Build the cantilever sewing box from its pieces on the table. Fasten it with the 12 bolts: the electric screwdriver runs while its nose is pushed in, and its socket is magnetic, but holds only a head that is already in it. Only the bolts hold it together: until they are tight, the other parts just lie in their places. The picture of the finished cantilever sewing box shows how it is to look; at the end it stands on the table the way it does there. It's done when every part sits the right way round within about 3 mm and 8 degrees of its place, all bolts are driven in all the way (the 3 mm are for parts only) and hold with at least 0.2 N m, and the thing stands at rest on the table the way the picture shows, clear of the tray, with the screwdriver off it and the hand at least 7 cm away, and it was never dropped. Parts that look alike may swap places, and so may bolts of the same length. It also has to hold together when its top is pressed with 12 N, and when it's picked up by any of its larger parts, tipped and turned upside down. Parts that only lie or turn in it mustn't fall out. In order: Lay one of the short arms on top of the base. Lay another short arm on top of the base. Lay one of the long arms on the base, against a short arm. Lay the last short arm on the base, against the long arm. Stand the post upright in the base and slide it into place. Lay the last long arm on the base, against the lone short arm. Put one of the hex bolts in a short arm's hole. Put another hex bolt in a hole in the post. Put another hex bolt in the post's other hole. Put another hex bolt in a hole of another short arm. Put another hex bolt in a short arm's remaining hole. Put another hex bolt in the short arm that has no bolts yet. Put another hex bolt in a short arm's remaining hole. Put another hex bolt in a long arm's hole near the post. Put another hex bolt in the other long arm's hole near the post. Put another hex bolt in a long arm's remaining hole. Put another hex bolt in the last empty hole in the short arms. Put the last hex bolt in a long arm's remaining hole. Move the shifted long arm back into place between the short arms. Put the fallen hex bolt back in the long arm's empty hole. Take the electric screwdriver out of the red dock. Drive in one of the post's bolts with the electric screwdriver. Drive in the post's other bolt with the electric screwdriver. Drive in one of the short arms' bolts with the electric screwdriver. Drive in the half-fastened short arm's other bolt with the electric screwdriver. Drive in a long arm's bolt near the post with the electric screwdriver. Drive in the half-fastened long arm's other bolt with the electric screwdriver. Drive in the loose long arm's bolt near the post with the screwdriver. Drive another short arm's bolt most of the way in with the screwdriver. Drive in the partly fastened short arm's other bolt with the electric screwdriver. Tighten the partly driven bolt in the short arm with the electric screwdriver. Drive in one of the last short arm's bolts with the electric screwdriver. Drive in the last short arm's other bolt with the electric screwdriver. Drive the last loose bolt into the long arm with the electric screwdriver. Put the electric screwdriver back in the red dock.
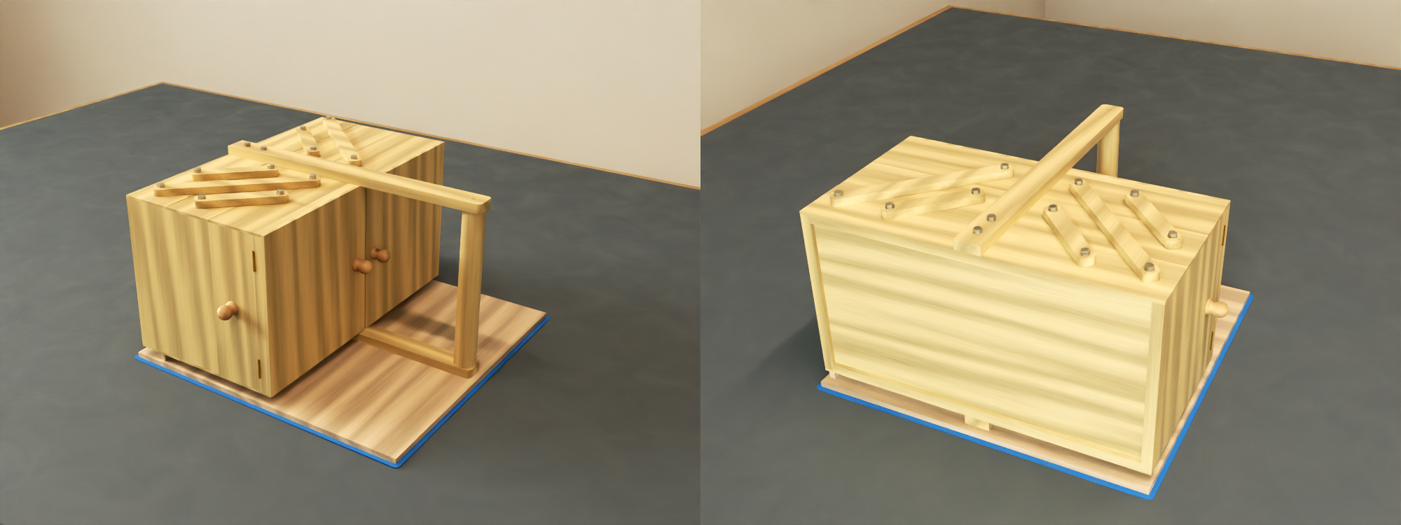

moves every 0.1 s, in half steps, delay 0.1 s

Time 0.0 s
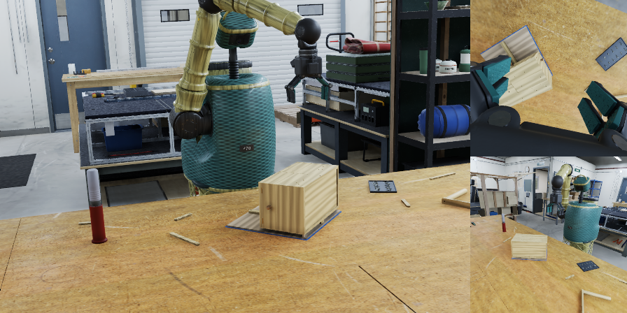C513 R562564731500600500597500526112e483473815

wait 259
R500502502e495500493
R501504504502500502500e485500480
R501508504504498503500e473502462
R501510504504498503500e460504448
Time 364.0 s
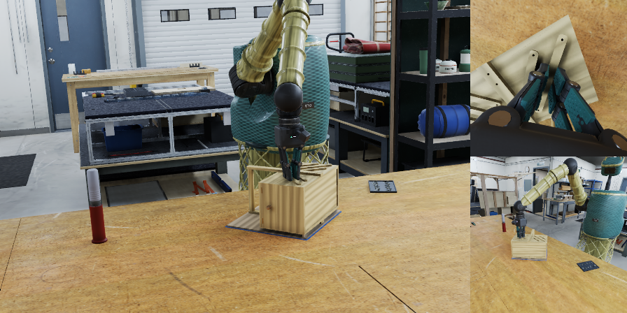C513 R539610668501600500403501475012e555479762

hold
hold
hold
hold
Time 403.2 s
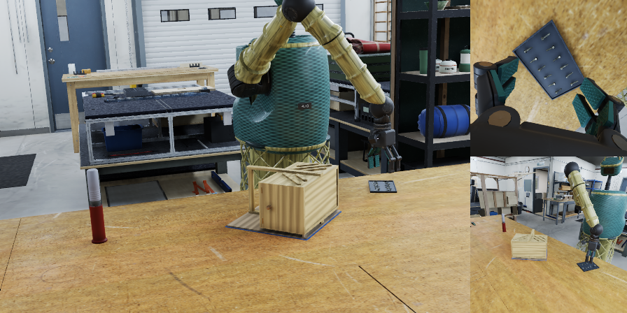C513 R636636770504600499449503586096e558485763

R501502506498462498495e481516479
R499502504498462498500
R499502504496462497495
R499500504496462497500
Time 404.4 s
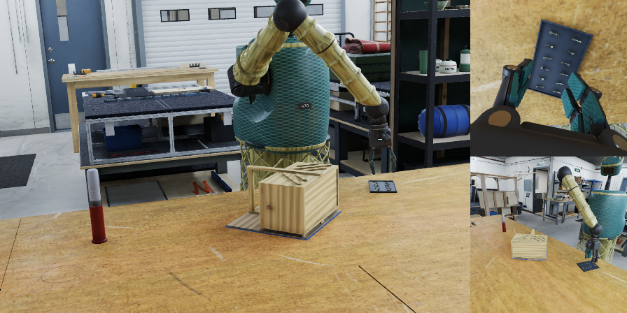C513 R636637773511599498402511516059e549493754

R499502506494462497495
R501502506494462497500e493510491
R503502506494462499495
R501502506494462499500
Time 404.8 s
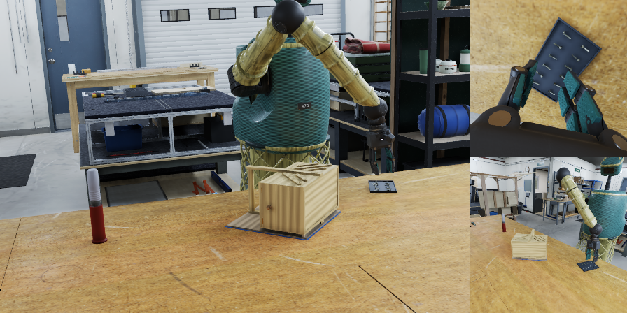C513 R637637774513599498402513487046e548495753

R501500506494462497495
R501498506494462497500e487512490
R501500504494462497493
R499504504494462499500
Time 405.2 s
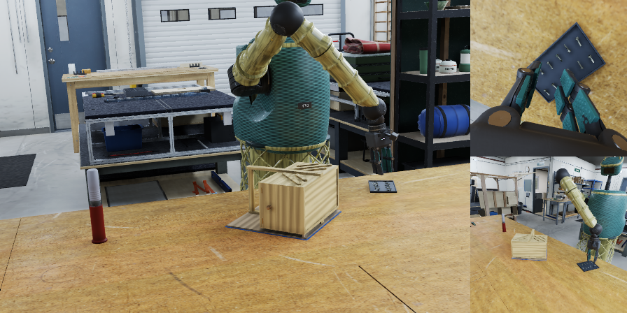C513 R637638775515599497409513460034e546496751

R501502506494462499500
R501502508494464497500
R499502506492464497500e493506495
R497502504492462497500
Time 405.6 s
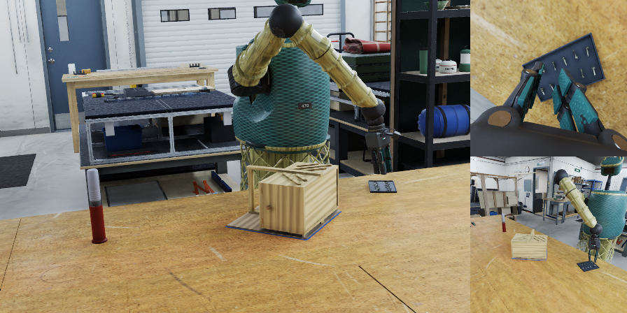C513 R637638777517599498424511435026e545498750

R499500506492462499500
R501500506492462499500
R501502506492462499500
R500502502492462497500e493508495
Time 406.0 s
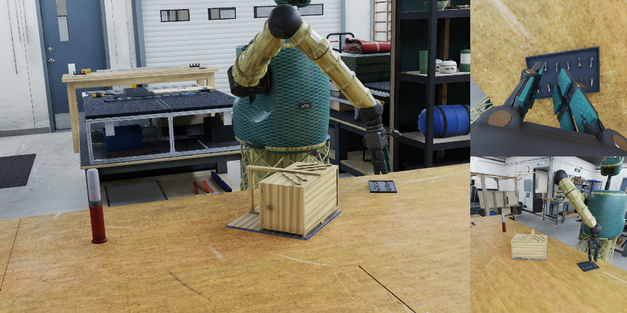C513 R637638778519598497446508416026e545498750

R500502502492464497500
R499504504494466499500
R501506506494468499500
R501512504494472499500
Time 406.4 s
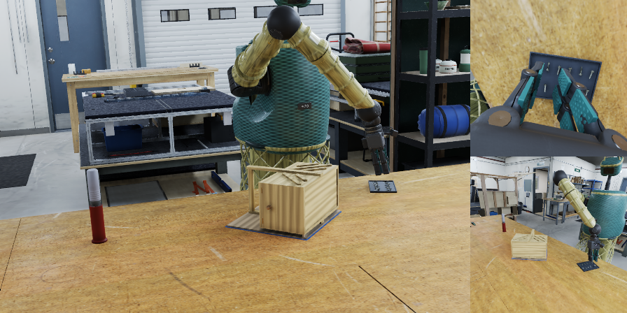C513 R637639778521598497471503404026e544499749

R500514502494480499500e506510497
R500514502496488499500
R500514502498492500500
R502512500
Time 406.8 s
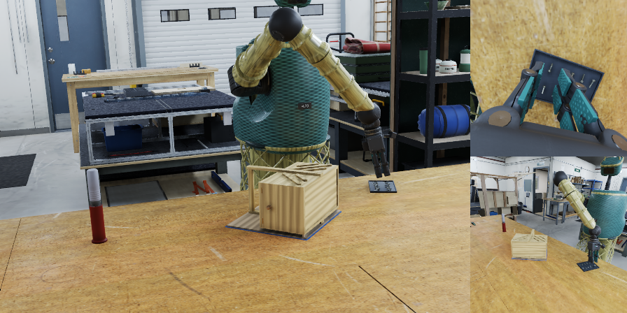C513 R637642779522597497486500401026e545501749

R502508500
hold
hold
hold
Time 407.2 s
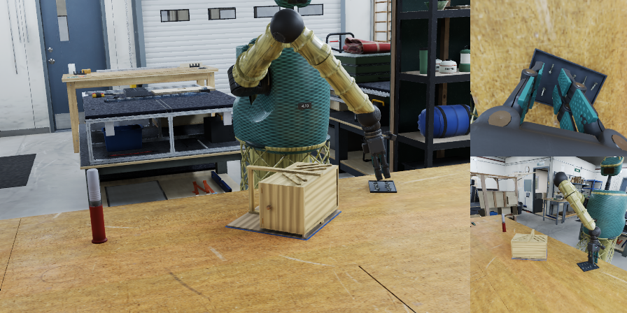C513 R637644779522597497488499401026e546502749

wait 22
R500502500500500500496
R498504500
R498506500500500500485
R500508500
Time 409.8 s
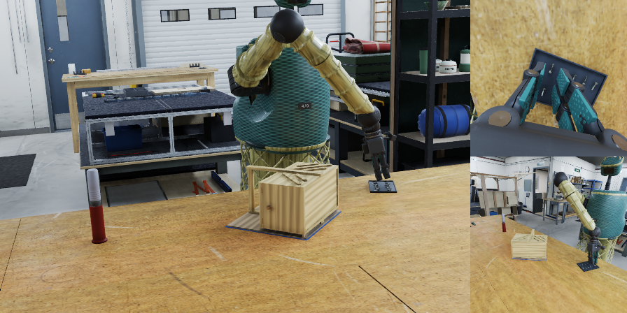C513 R637644779522597497488499401018e547502749

R500510502
R500510500
R500510500
R500512500
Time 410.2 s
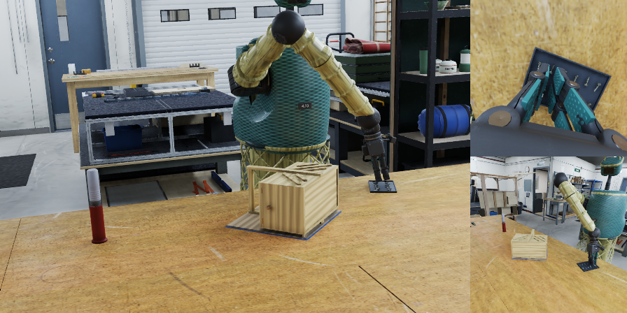C513 R637646779522597497488499401011e547503748

R500512500
R502508500
R502506500
R500504500
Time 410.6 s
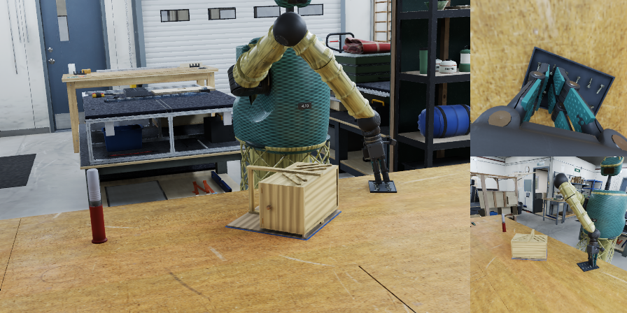C513 R637649779522597497488499401011e549505748

R498504500
R500500500
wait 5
R500500500500500500489
hold
hold
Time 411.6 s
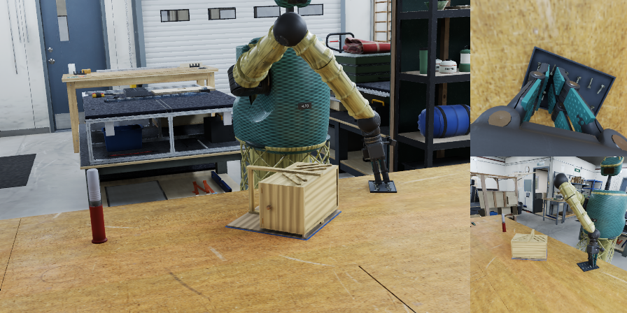C513 R637649779522597497488499401010e549505748

hold
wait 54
R500498500
R498492500
R494484497500500498500
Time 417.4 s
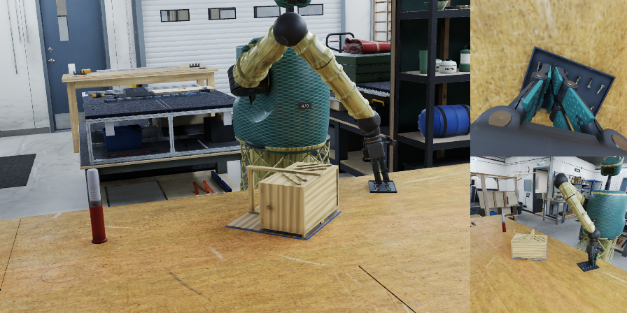C513 R637649779522597497488499401006e549505748

R489474492499502496500
R482468484497502492500
R473462476496504487500e438476494
R462458467492506483500
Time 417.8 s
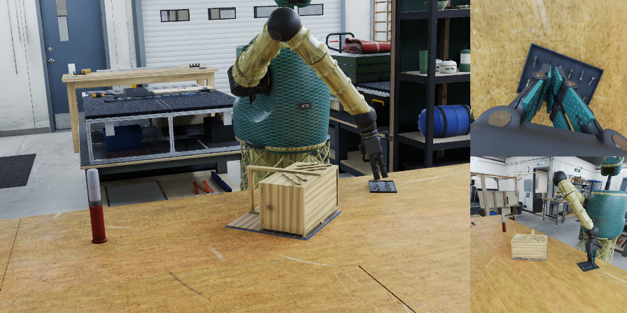C513 R634643776527596495487498401006e544500749

R450456463491506479500e388498479
R443460460489506476500
R437464455490508472500e341544469
R436468453490508472500
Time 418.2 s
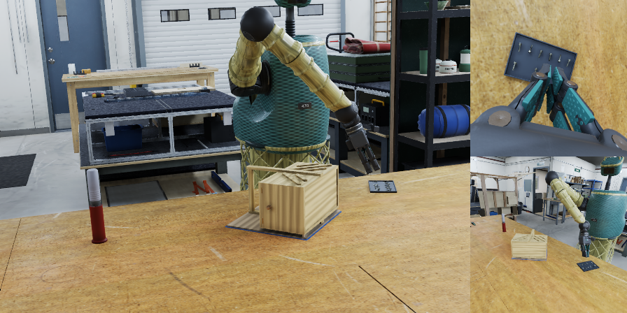C513 R623634768541590486481494402006e521499745

R436466453488508472500e327568483
R436464453488506472500
R434462453490506470500
R434462451490506470500
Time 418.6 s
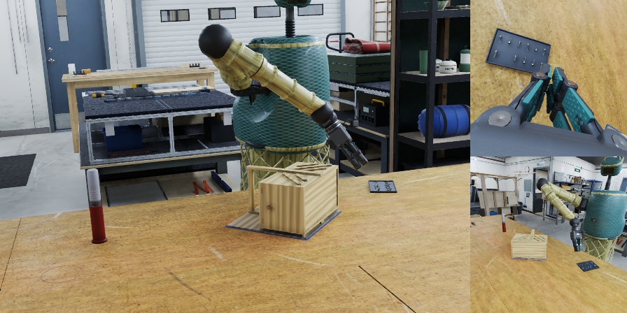C513 R609626758558578477475490404006e485512742

R434462449490508470500
R434462447490508470500
R434462447490506470500
R438464449490506472500
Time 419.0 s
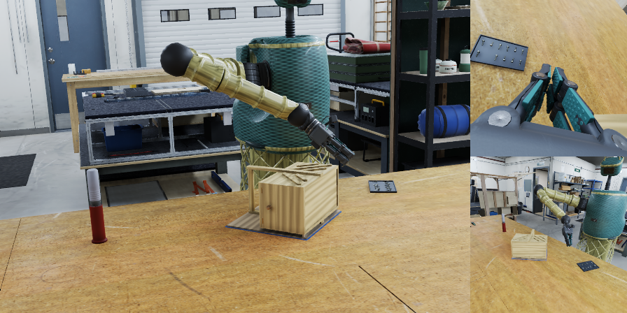C513 R595617747572562469467490406006e451526750

R443466456491506475500e380588567
R449470461491504477500e390604570
R454472466493504479500e406604570
R458476468492502481500e423592564
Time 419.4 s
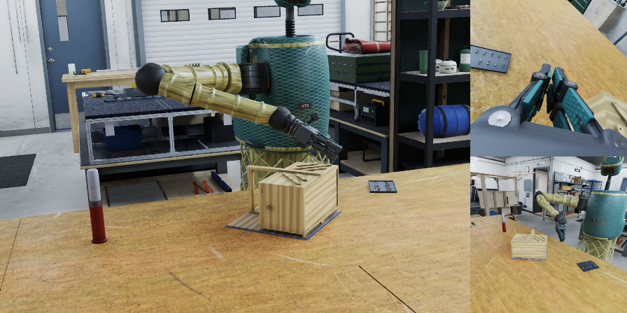C513 R583610738580547462462490408006e426543764

R462478469494502481500e438582560
R464478469494502481500e446572559
R467486475494502483500e457568553
R471484478496502487500e468552546
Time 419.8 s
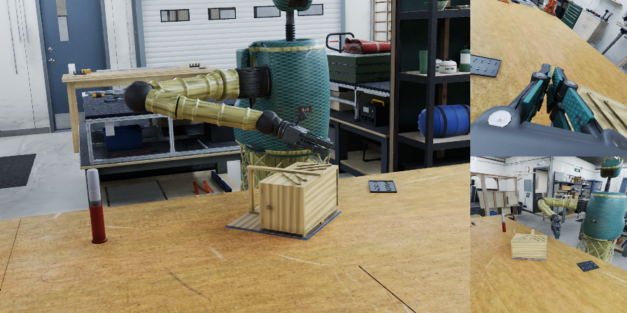C513 R575606732585535459460492409006e412560777

R472486480495502489500e472546543
R472494480496502487500
R469496478496502485500
R473492478496502487500
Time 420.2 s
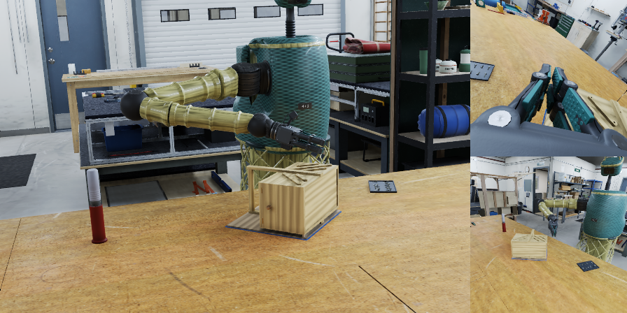C513 R569603728587526458458492410006e406568785

R476490481495502489500
R478492481497502490500
R478492481498502488500
R476492481496502487500
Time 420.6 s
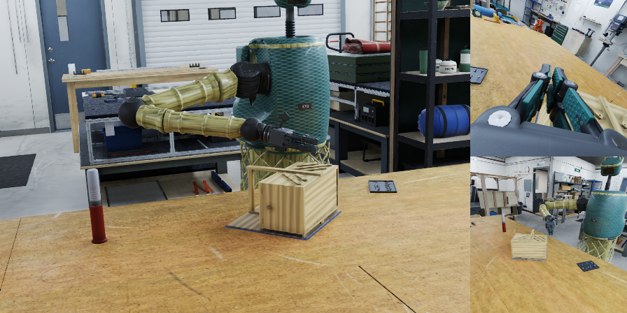C513 R563601724588518456456494410006e402576792

R474494480496502487500
R476492481496502487500
R478492481495502489500
R476494481497502490500
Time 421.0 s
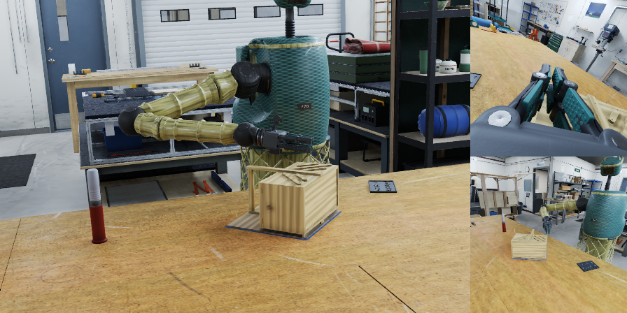C513 R558599719589509455455495411006e400585799

R476494483498502488500
R472494480496502485500
R465498473494502483500
R465502473494500485500e501536526
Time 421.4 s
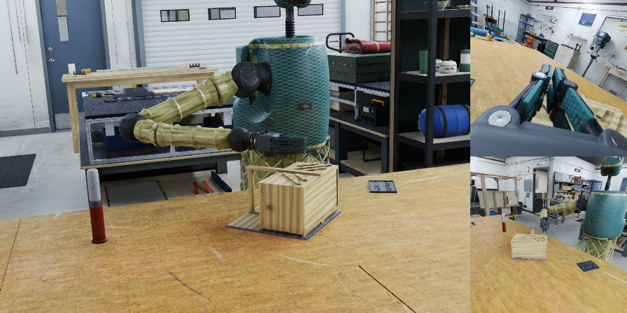C513 R552598715589500454454497411006e399593805

R475504478496500487500e500514514
R487502488497502492500e499504506
R497504496
R500504500
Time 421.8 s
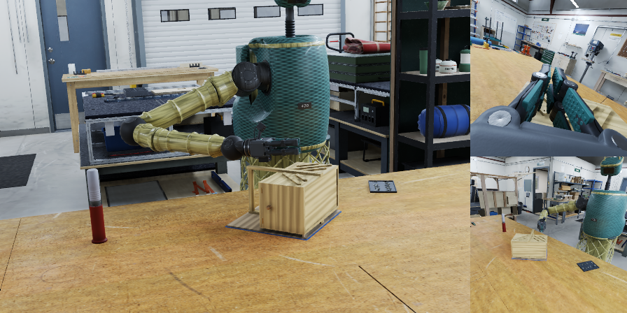C513 R547599711588492453453498412006e399597809

hold
R502500500
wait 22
R500500500
R500504498
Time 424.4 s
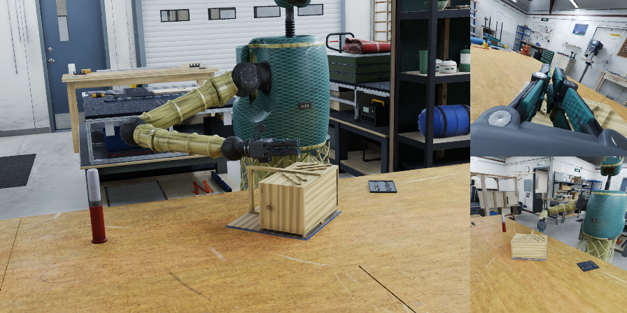C513 R547600711588492453453498412006e399597809

R499508494e501494494
R497512490
R495514489e499490494
R497514494
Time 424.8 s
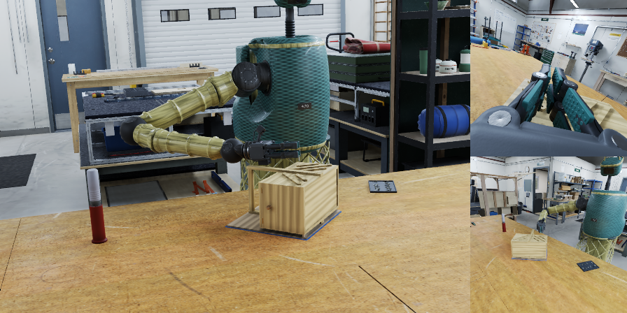C513 R546602710588492453453498412006e399597808

R498510498
R500508500
R500504502
hold
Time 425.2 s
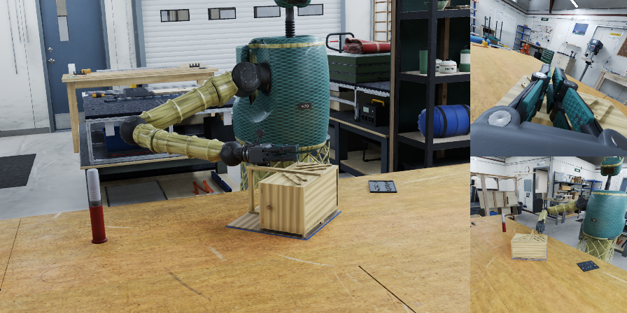C513 R545604709588492453453498412006e399596808

hold
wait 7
R502500498
hold
hold
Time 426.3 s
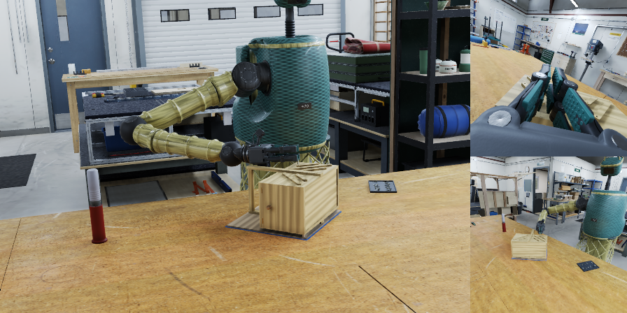C513 R546604709588492453453498412006e399596808

hold
hold
hold
hold
R502498500
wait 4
R502502500
R502504500
hold
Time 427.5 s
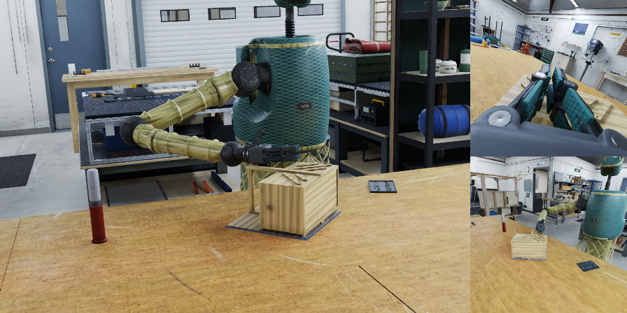C513 R546604709588492453453498412006e399596807

R500502502
R500502502
R502502500
R502502500
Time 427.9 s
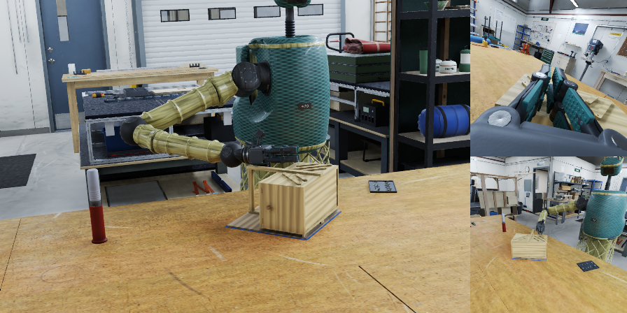C513 R546605709588492453453498412006e399597808

hold
R500500500
hold
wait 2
Re497476490
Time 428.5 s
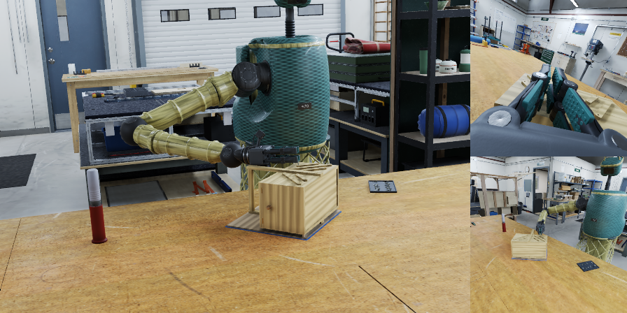C513 R546605709588492453453498412006e399597807

hold
hold
hold
hold
